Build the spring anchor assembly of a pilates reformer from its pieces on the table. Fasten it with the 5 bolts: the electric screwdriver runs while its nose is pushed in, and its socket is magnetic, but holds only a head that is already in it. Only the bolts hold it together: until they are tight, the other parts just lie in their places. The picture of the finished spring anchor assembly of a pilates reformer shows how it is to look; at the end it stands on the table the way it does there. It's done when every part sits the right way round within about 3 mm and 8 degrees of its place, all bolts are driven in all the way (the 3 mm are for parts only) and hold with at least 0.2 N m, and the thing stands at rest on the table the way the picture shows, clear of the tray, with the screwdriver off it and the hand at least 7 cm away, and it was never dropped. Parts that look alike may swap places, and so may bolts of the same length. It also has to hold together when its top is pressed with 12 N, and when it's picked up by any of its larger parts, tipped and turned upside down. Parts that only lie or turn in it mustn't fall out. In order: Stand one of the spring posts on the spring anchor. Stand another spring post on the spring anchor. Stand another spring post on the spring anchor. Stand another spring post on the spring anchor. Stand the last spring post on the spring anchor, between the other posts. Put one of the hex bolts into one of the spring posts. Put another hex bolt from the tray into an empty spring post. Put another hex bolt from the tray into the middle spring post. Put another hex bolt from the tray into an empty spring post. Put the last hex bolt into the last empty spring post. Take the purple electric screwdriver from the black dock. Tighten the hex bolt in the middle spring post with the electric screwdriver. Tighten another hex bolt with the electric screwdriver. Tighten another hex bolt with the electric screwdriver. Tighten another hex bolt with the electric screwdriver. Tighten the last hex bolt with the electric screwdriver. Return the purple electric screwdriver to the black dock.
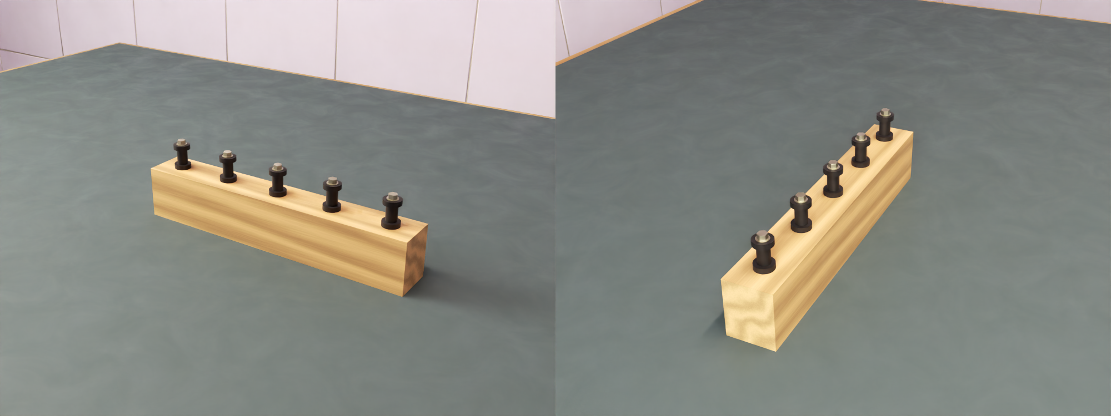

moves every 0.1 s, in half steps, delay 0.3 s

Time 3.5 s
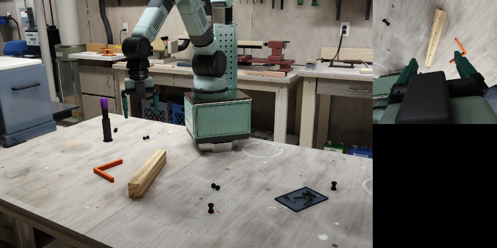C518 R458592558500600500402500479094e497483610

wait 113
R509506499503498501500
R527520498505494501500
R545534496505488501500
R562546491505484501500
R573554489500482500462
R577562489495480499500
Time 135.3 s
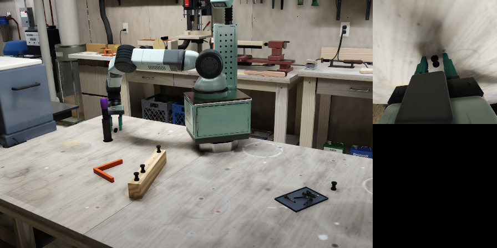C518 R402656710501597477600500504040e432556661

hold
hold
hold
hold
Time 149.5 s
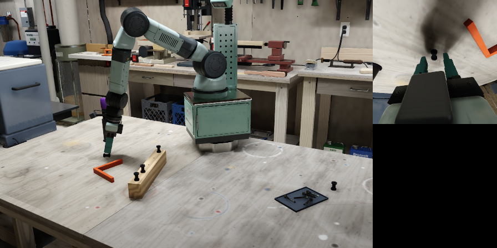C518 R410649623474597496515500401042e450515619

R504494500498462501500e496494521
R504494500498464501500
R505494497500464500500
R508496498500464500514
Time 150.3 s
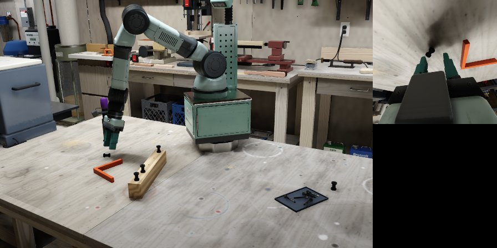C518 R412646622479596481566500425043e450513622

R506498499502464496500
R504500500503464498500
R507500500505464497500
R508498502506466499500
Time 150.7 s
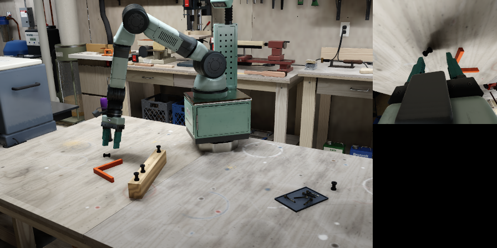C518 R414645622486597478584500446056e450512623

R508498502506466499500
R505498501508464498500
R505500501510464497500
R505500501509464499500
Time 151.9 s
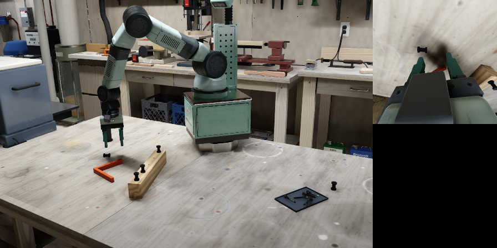C518 R417644623501600494597500525056e453515612

R501500502514466508500
R501500502514466508500
R500500504512468509500
R499500503513468511500
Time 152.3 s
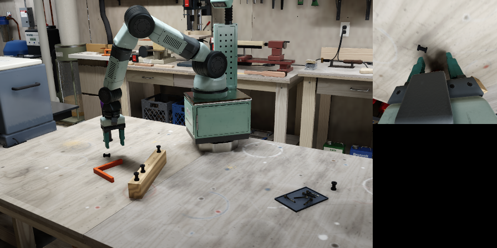C518 R418645623498600503589500546056e456515608

R499500503513468511500
R498500501512470512500
R498500501513468513500
R497500499512468516500
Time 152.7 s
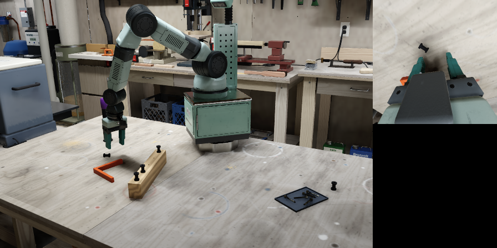C518 R418645624488599512572500569056e458514605

R497502499510470517500
R498502501510470517500
R497502499510470517500
R497504499509470518500
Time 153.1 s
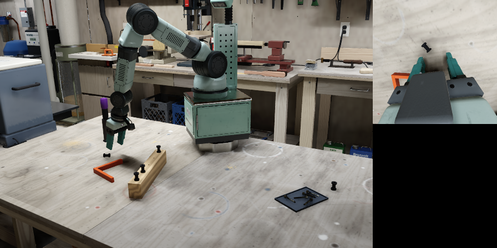C518 R417645624476596516556500583056e459512606

R497504499507470519500
R496506498505470520500
R496508498504472519500
R495508496503474517500
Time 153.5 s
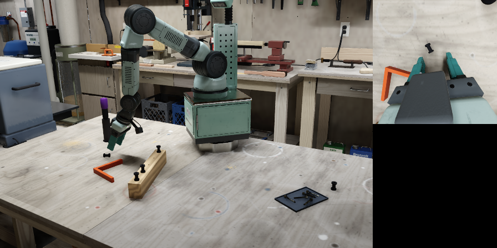C518 R417645624458589515533500595056e456512610

R495512496502478515500
R493516497501484513500
R493522500501490509500
R492522502
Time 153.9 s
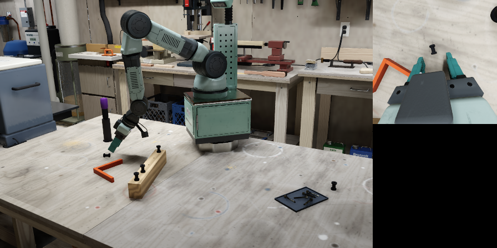C518 R416647623443582507512500599056e452517612

hold
hold
R499500498
hold
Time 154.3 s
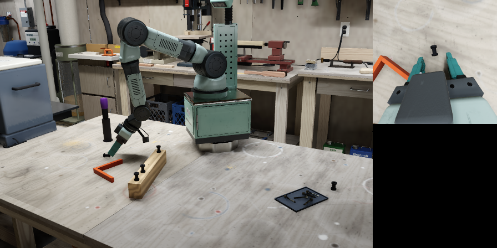C518 R414651623439579503506500600056e448524612

R500500500
hold
hold
hold
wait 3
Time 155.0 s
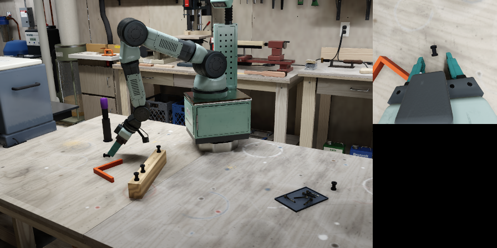C518 R414651623439579504506500600056e448524612

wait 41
R496498500499498498486
R489494502500498493500
R485496502500500488500
R482506501499500487500
R484512500498500489500
R490514499
R495514499501500497500
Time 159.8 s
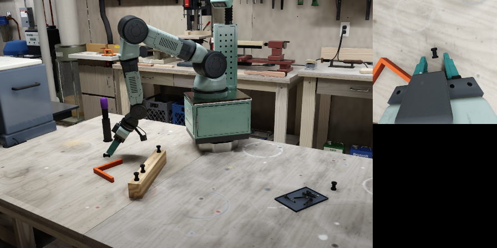C518 R412651623443582503505500600042e448521614

R497512499
R497508499
hold
R500502500
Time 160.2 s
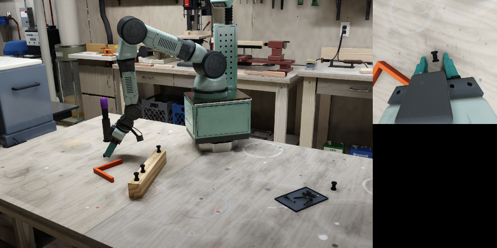C518 R410654623447585503505500600042e447523616

R500502500
R500502500500500500460
R500500500500500500460
R500500500500500500460
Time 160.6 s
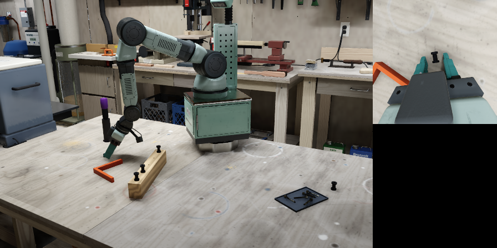C518 R409655623447585503505500600042e446524615

R500500500500500500468
hold
hold
hold
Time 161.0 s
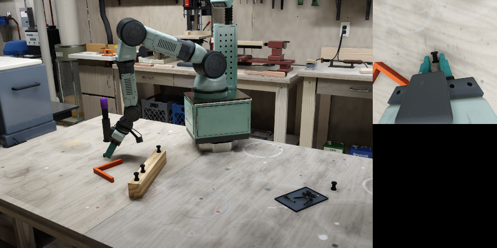C518 R409655623447585503505500600018e446524615

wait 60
R500488500
R500466500499500498500
R507450496499500491500
R521448488499502479500
R530456480499502471500
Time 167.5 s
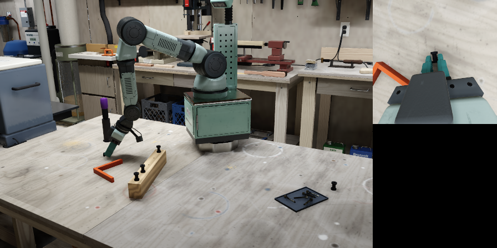C518 R409653623447585503505500600017e447523616

R533470473498500466500
R535478469497500464500
R538482470496502463500
R541484471496502463500
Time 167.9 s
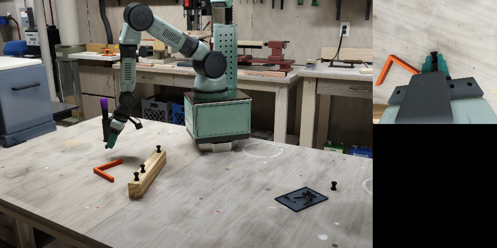C518 R414643620462593502506500600017e454510617

R539488472496502463500
R538490470497502464500
R540492469497502464500
R542492470496502463500
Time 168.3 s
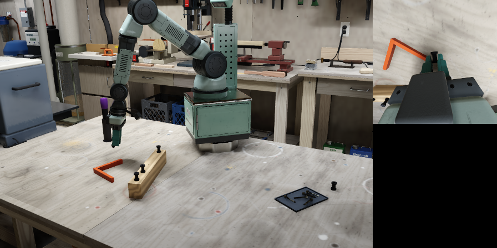C518 R423639613489599500507500600017e458505618

R542492472494504464500
R542490470494504464500
R542492470494504464500
R543494471495504465500
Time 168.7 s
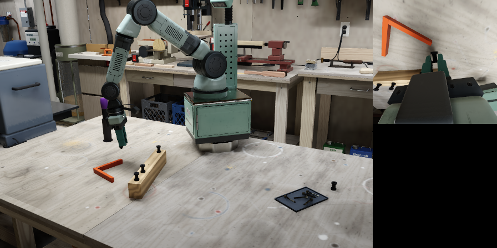C518 R432637607517599498509500600017e458506618

R544494469494504464500
R543492467494504464500
R546490463494504464500
R548490464494506466500
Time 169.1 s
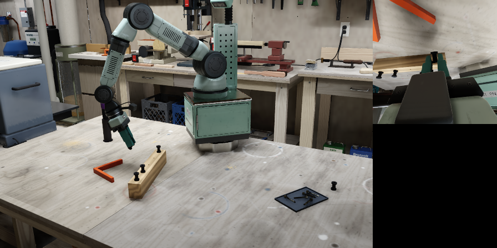C518 R441635600542590494512501599017e454510618

R549490466493506465500
R548492467492506467500
R545494466493506469500
R538498470494506471500
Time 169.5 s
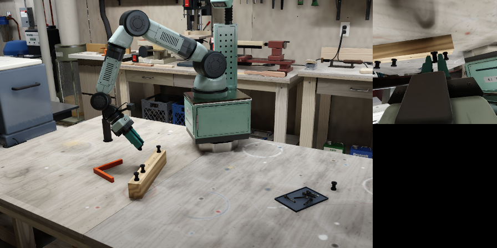C518 R452633593565576488516501599017e450516618

R534504475494506475500
R525510480495504484500
R514516489498502492500
R506516494
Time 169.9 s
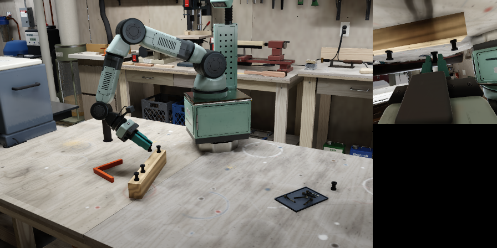C518 R461632586580558482521501598017e445524617

R502510499499502498500
hold
R500500500500500500500
hold
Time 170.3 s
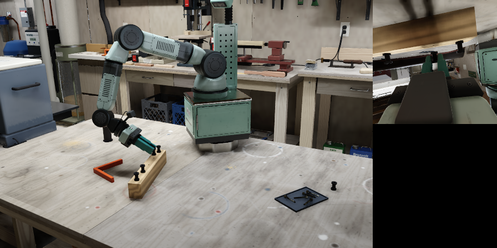C518 R464635584583553480522502597017e443530617

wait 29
R500502500
R498510501
R497514502
R498512501
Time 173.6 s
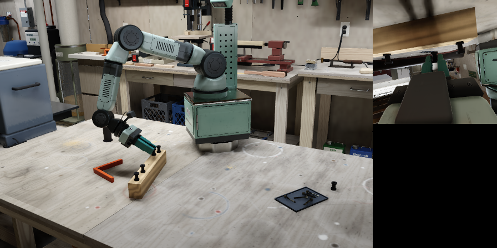C518 R464635584583553480523502597017e443530617

R500508500
R500508500
R500506500
R500504500
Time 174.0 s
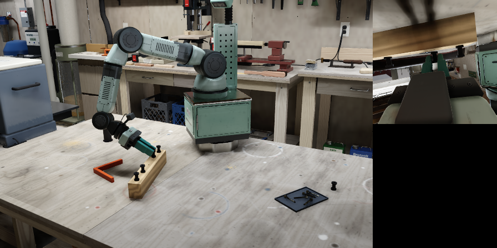C518 R464637584583553480523502597017e442532617

R500504500500500500517
hold
hold
hold
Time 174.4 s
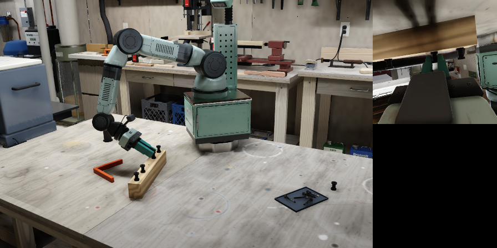C518 R464638584583552480523502597017e442533617

hold
hold
hold
hold
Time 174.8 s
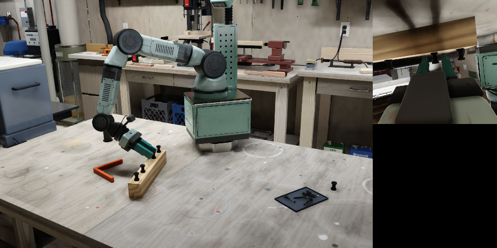C518 R464639584583553480523502597034e442534617

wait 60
R500494500
R503480501501498502500
R512468500502494503500
R535468495501488506500
R559472490502482511500
R579480487502476515500
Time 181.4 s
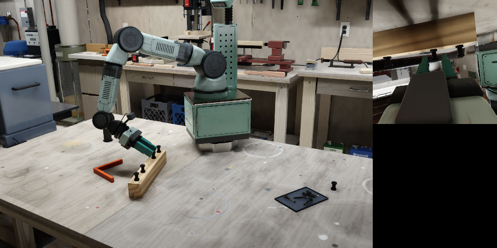C518 R464636584582553481522502598034e443532617

R589488486500472516500
R597492483501472518500
R600494484501472518510e558458453
R596498484499472517500
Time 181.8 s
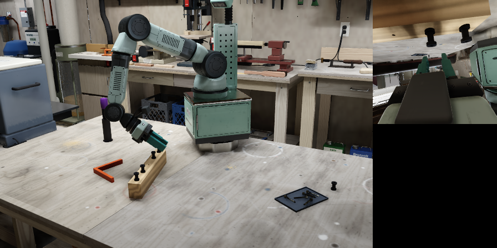C518 R479631582579561494506502600034e450521611

R594500485497472518500
R595500487497472518500
R596500484497472518500
R594500481495472519500
